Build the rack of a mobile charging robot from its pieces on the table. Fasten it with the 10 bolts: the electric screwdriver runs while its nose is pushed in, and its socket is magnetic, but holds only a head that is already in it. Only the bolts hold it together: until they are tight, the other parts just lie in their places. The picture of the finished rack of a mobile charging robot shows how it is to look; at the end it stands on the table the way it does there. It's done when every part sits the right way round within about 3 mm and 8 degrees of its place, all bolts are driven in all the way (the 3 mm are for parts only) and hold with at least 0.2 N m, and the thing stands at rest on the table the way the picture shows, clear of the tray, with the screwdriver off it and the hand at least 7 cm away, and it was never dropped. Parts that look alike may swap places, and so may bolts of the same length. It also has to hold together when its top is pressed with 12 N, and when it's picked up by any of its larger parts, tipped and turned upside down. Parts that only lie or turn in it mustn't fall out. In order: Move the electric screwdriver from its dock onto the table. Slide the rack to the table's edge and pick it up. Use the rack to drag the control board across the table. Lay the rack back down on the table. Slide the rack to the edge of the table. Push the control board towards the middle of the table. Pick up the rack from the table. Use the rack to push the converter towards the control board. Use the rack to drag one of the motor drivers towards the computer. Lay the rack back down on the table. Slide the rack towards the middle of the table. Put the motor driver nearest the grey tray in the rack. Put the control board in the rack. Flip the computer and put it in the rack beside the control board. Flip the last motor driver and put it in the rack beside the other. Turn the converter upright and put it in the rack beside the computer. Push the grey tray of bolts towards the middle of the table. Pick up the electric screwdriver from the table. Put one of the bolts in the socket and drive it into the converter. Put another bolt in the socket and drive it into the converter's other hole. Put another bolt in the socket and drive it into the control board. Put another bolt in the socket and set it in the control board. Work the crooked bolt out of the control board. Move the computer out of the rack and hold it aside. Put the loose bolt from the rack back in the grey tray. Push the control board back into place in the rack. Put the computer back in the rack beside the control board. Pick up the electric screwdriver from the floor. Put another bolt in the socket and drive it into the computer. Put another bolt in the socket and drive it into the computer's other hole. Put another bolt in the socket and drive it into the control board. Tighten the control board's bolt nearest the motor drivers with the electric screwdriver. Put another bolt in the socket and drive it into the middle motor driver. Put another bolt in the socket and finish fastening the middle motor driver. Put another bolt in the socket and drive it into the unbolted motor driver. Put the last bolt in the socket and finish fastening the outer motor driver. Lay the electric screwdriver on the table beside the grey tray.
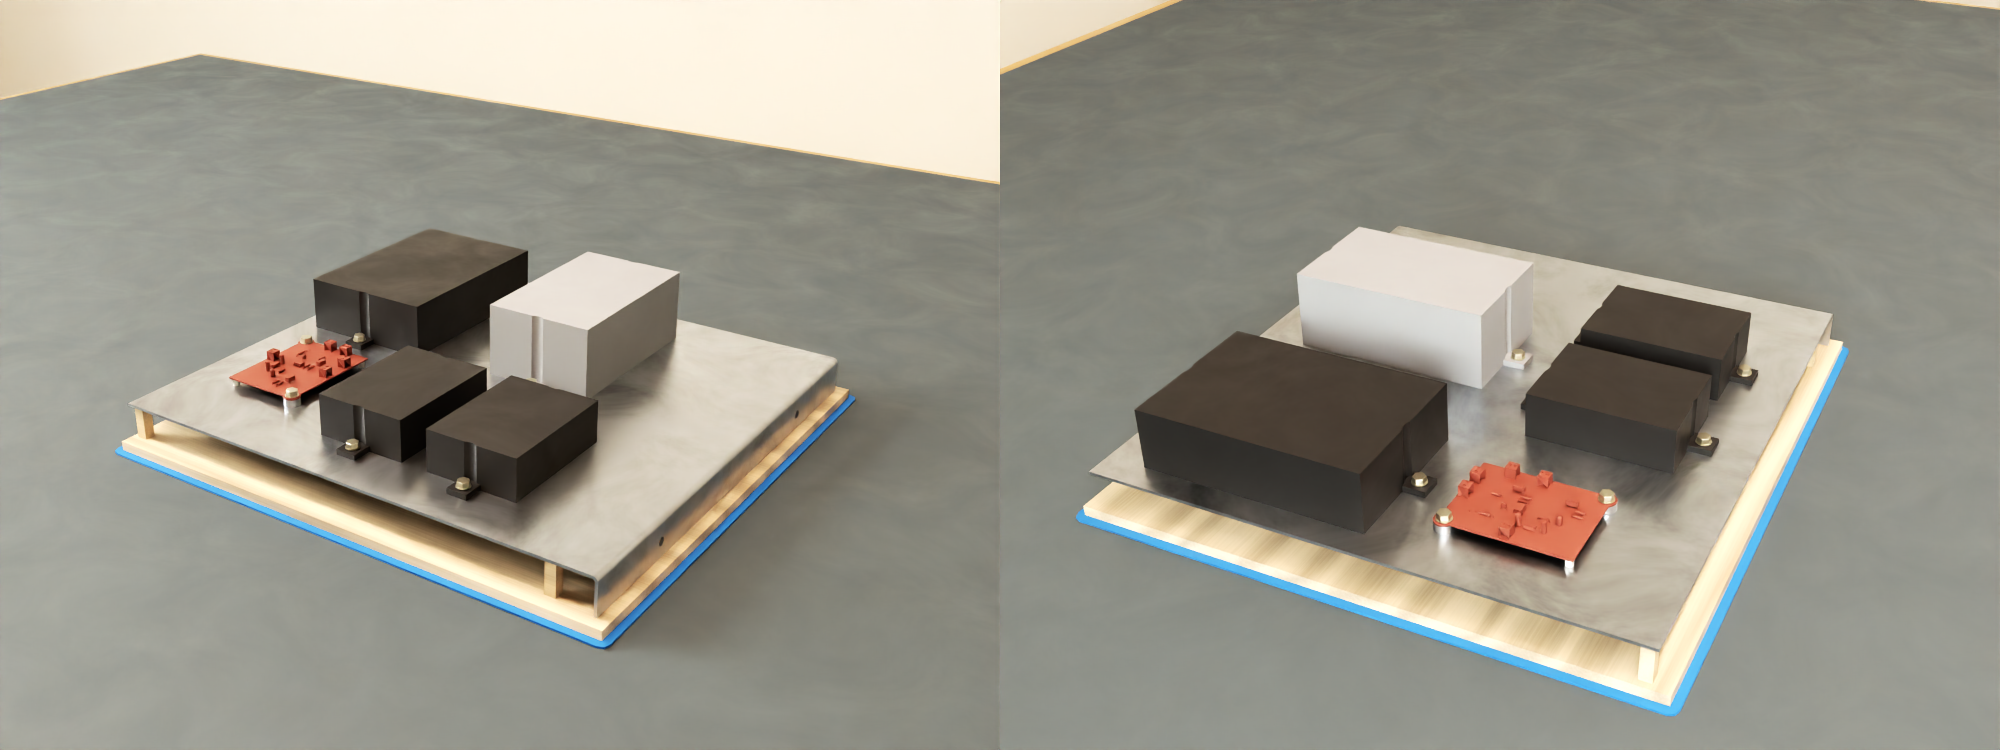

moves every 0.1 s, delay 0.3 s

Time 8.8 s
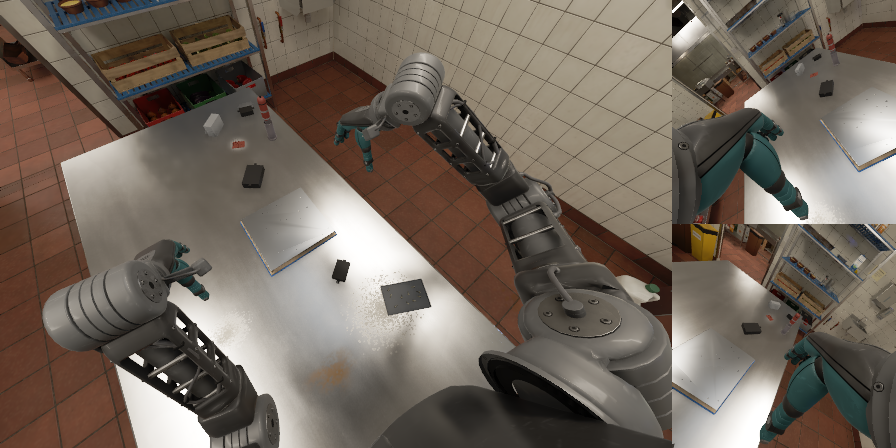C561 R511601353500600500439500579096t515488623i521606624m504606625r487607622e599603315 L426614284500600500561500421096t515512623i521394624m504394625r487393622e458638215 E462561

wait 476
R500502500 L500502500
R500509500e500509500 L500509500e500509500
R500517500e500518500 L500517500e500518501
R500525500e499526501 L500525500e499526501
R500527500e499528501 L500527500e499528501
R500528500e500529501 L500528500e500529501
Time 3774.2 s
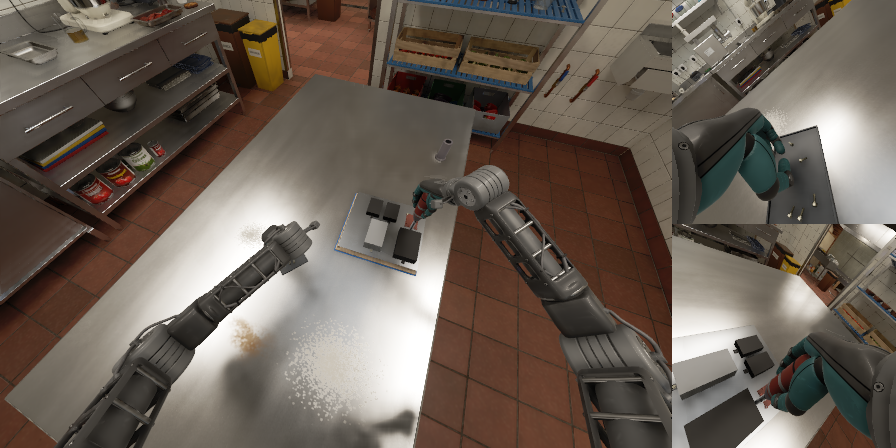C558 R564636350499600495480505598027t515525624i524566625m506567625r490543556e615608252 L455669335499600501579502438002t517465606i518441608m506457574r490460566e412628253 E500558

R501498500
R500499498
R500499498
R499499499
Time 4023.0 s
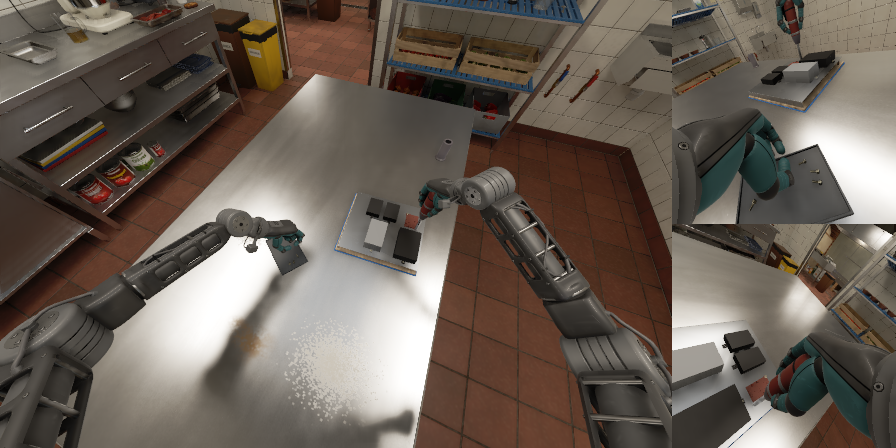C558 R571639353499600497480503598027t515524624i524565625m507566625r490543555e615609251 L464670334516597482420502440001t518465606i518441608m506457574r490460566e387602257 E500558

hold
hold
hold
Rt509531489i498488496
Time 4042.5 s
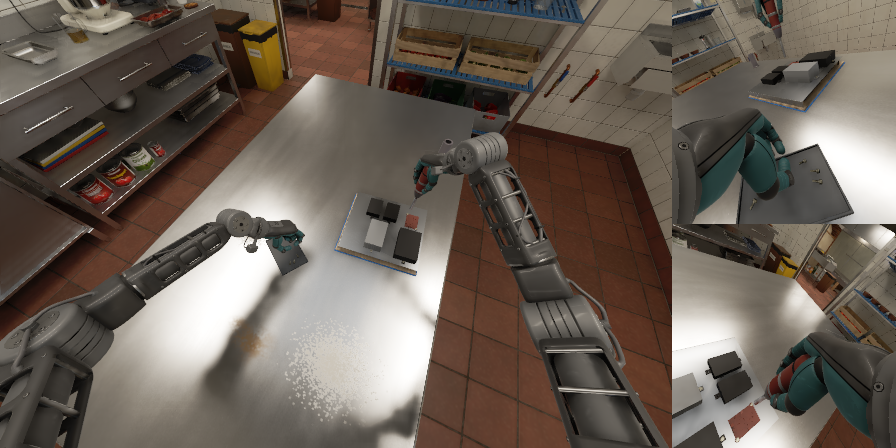C558 R566631368499600495480504598027t516524624i523566625m506567625r490544556e600607265 L464670333516597482420502440001t518465606i518441608m506457574r490460566e387602257 E500558

hold
hold
hold
hold
hold
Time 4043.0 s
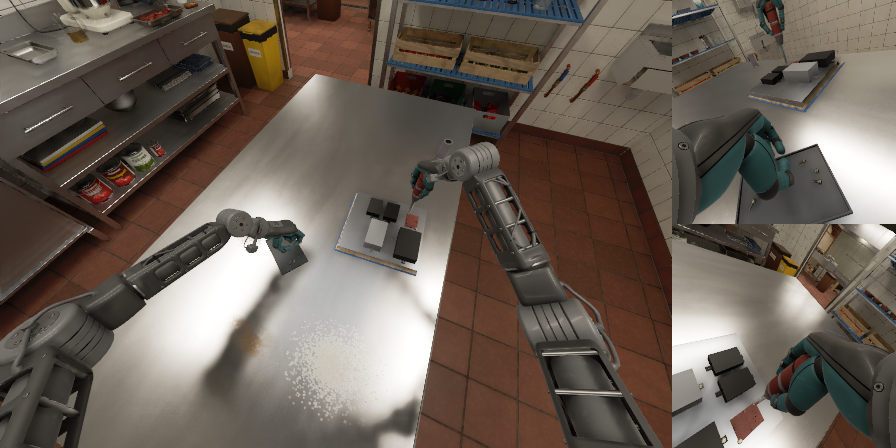C558 R566635368499600496480504598027t516524624i523566625m506567625r490544556e600609264 L464670333516597482420502440001t518465606i518441608m506457574r490460566e387602257 E500558

hold
hold
hold
hold
hold
hold
Rt502530489
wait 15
Rt501530489
hold
hold
hold
hold
hold
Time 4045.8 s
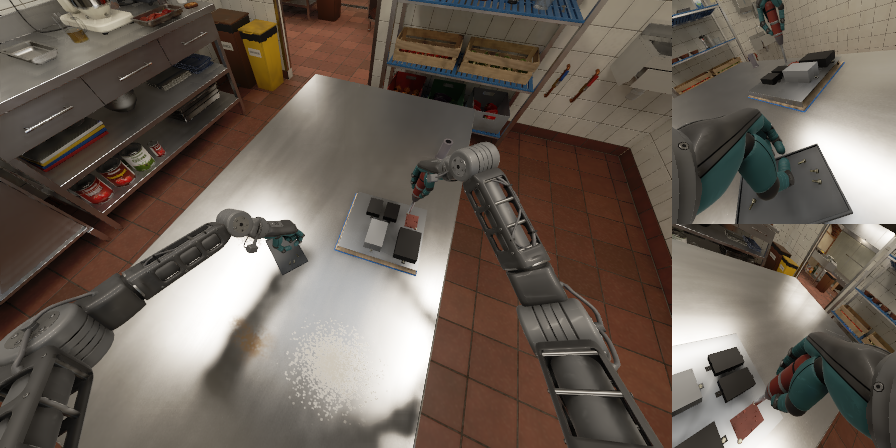C558 R566635368499600496480504598027t515524624i523566625m506567625r490544556e600609264 L464670333516597482420502440001t518465606i518441608m506457574r490460566e387602257 E500558

hold
hold
hold
Rt503530489
Ri498486495
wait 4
Rt503530490
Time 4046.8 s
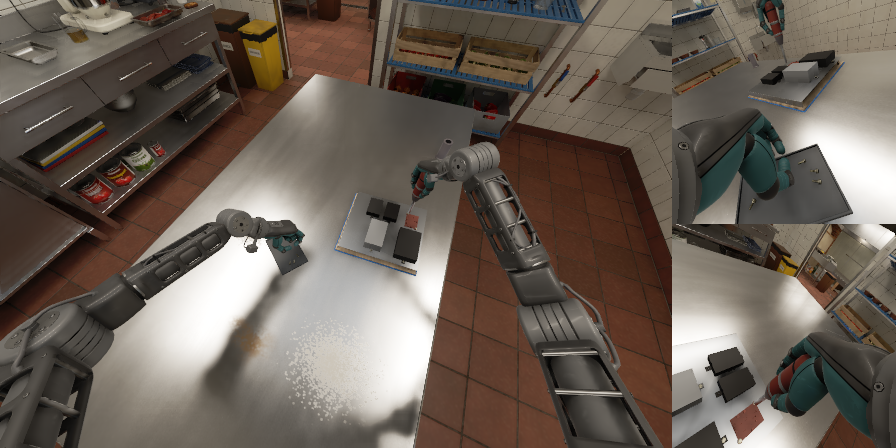C558 R566635368499600496480504598027t515524624i523566625m506567625r490544556e600609264 L464670333516597482420502440001t518465606i518441608m506457574r490460566e387602257 E500558

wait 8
Rm499484493
hold
hold
hold
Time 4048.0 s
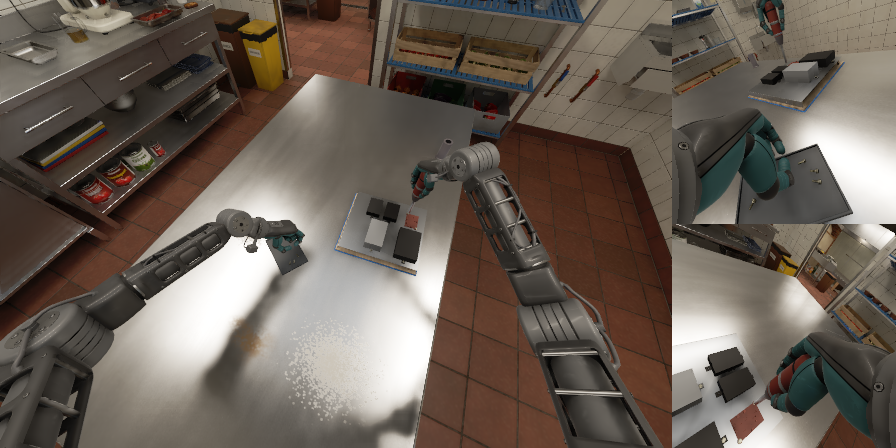C558 R566635368499600496480504598027t515524624i523566625m506567625r490544556e600609264 L464670333516597482420502440001t518465606i518441608m506457574r490460566e387602257 E500558

hold
hold
hold
Rt502530489
hold
hold
hold
hold
hold
Rt502530490
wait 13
Rt501530489
hold
hold
Rt502530490
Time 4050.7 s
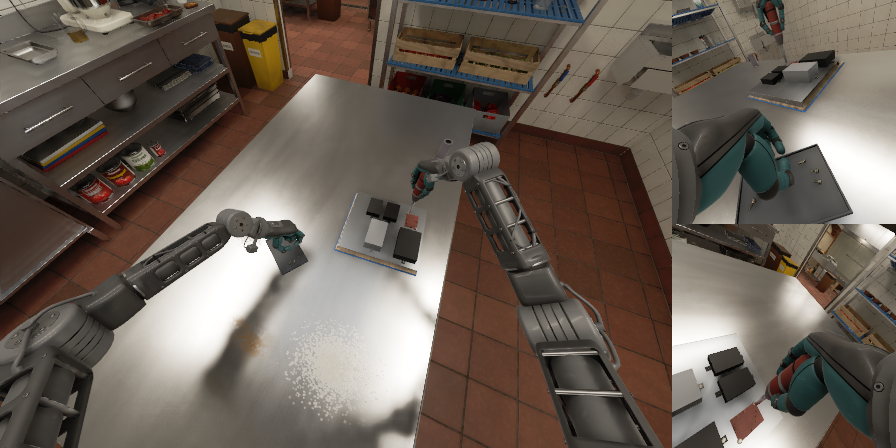C558 R566635368499600496480504598027t515524624i523566625m506567625r490544556e600609264 L464670333516597482420502440001t518465606i518441608m506457574r490460566e387602257 E500558

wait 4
R500501501
R500505501
R500506501
hold
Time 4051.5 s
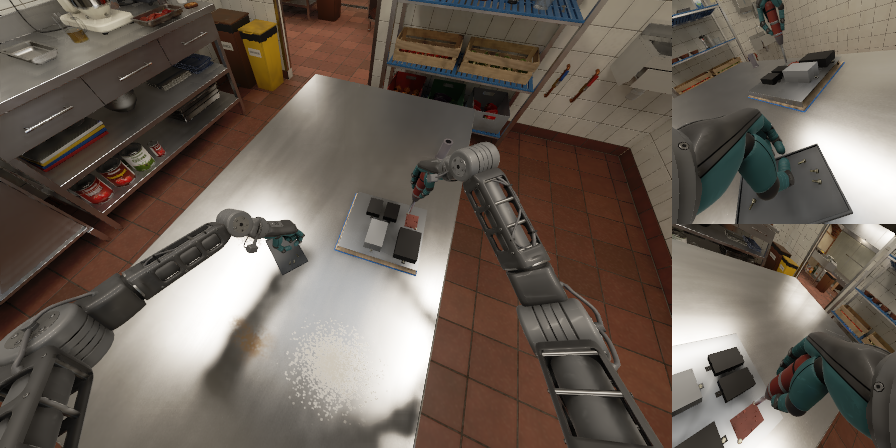C558 R566635368499600496480504598027t515524624i523566625m506567625r490544556e600609264 L464670333516597482420502440001t518465606i518441608m506457574r490460566e387602257 E500558

hold
R500499501
hold
hold
hold
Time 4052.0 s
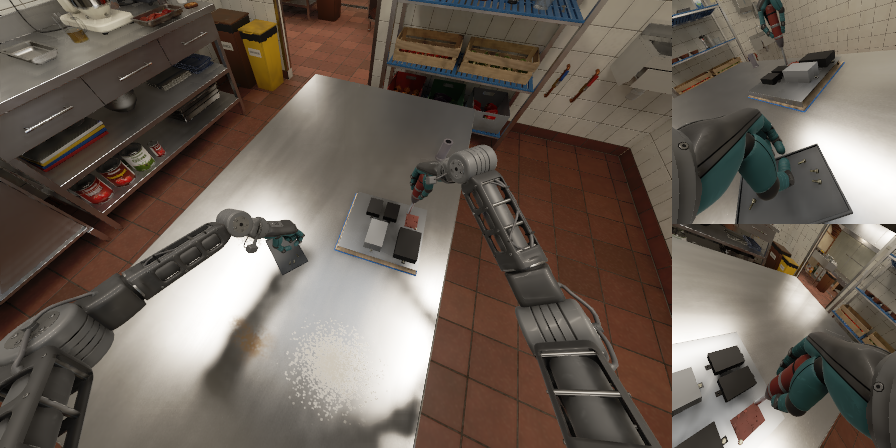C558 R566637368499600496480504598027t515524624i523566625m506567625r490544556e600609264 L464670334516597482420502440001t518465606i518441608m506457574r490460566e387602257 E500558

hold
R500501500
R500503500
R500504500
R500504500i499486496
R500505500
R500505499
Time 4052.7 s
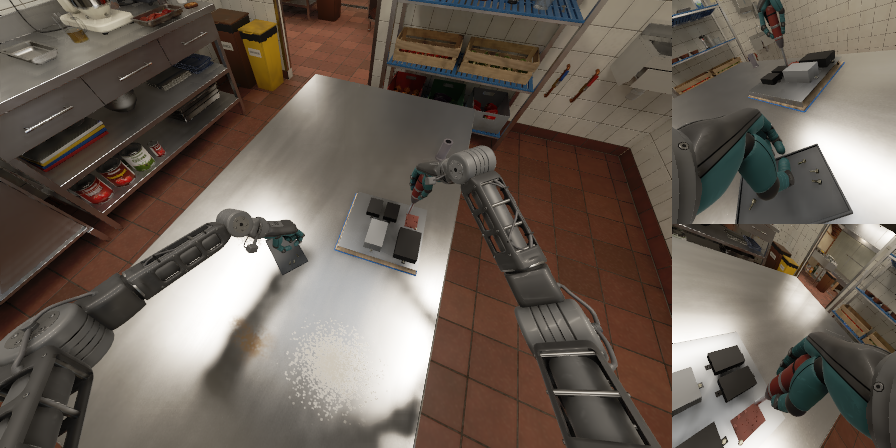C558 R566638368499600496480504598027t515524624i523566625m506567625r490544556e600610263 L464670333516597482420502440001t518465606i518441608m506457574r490460566e387602257 E500558

R500505499
R500506499
hold
Rt503531490
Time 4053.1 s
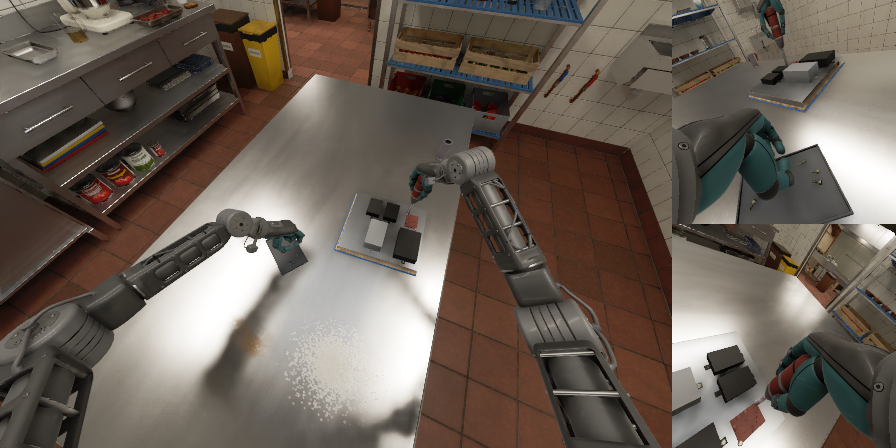C558 R566638368499600496480504598027t514524624i524565625m506567625r490544556e599610263 L464670334516597482420502440001t518465606i518441608m506457574r490460566e387602257 E500558

R500505499
R500505499
R500506499t503531489
hold
